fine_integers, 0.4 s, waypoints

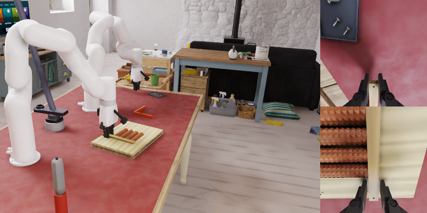R 336 -49 50, 0 0 -100, -22 -98 0, 28. L 227 723 55, 0 0 -100, -33 -94 0, 19. Camera 899 -1329 713, -22 91 -35, 97 25 4
33568,-4860,4992,31190,-3465,-35,2787,22689,72310,5536,30944,-5323,-28,1874

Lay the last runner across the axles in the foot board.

33613,-5243,7376,31189,-3461,86,5799,23351,71448,7642,30850,-5308,-3,978
